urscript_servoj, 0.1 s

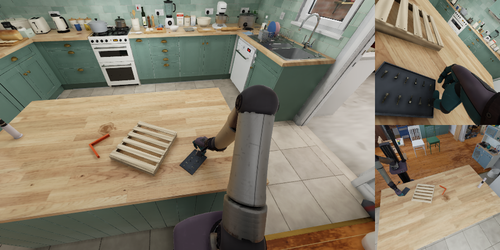R joints 17 46 8 114 -59 -23 22, 535 7 18, 6 3 -100, 88 46 7, 11, tips 17 29 106, 18 66 108, 6 43 74, -10 41 66, -21 39 60. Torso joints 646. Base. Camera 23 143 774, 70 -9 -71, -13 -99 0
servoj([0.2980, 0.8050, 0.1408, 1.9859, -1.0279, -0.4047, 0.3815])
rq_move(226)
set_thumb([0.017, 0.029, 0.106])
set_index([0.018, 0.066, 0.108])
set_middle([0.006, 0.043, 0.074])
set_ring([-0.010, 0.041, 0.066])
set_little([-0.021, 0.039, 0.060])
set_torso([0.646])
set_base([0.000, 0.000, 0.0000])

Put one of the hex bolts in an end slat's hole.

servoj([0.2952, 0.8120, 0.1410, 1.9855, -1.0321, -0.4091, 0.3747])
set_thumb([0.017, 0.028, 0.105])
set_middle([0.006, 0.043, 0.075])
set_ring([-0.010, 0.041, 0.065])
